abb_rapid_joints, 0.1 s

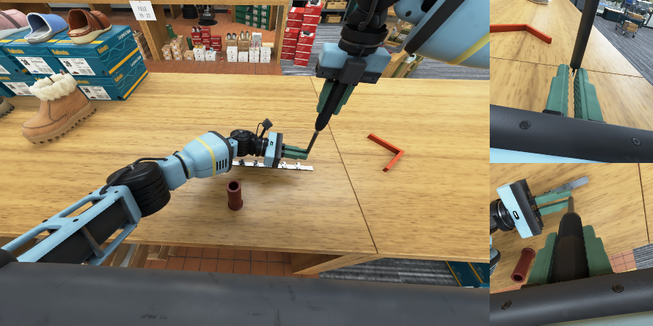R joints 134 33 -88 85 -78 101 63, 558 -178 1022, -2 2 -100, -17 -99 -1, 27. L joints 91 2 -80 48 -20 53 -105, 560 -167 847, -15 -99 -4, -99 15 0, 8. Torso joints 365. Base. Camera 203 3 1258, 60 3 -80, 5 -100 0
T_ROB_R: MoveAbsJ [134.0,32.6,-88.0,84.9,-77.6,100.6,63.5], vmax, fine, tool0;
T_ROB_R: g_MoveTo 27.0;
T_ROB_L: MoveAbsJ [91.1,2.0,-79.9,47.6,-20.3,52.9,-104.6], vmax, fine, tool0;
T_ROB_L: g_MoveTo 8.3;
Set_torso [365.2];
Set_base [0.0,0.0,0.0];

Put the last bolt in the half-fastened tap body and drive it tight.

T_ROB_R: MoveAbsJ [134.2,32.5,-88.1,84.9,-77.7,100.9,63.6], vmax, fine, tool0;
T_ROB_R: g_MoveTo 0.0;
T_ROB_L: MoveAbsJ [94.5,6.8,-85.1,54.3,-20.5,48.3,-100.7], vmax, fine, tool0;
T_ROB_L: g_MoveTo 21.3;
Set_base [0.0,-0.2,0.0];
